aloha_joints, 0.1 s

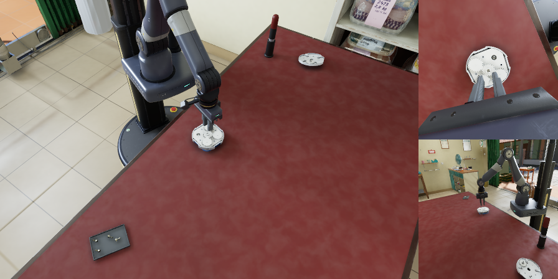R joints 0 35 92 0 53 87, 491 -1 90, -2 0 -100, -100 -4 2, 20. Torso joints 430. Base. Camera 1134 -415 966, -52 34 -78, 55 84 0
[0.006, 0.610, 1.611, 0.008, 0.933, 1.519, 0.18, 0.430, 0.000, 0.000, 0.000]

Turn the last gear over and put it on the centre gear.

[0.006, 0.605, 1.610, 0.008, 0.942, 1.519, 0.18, 0.430, 0.000, 0.000, 0.000]
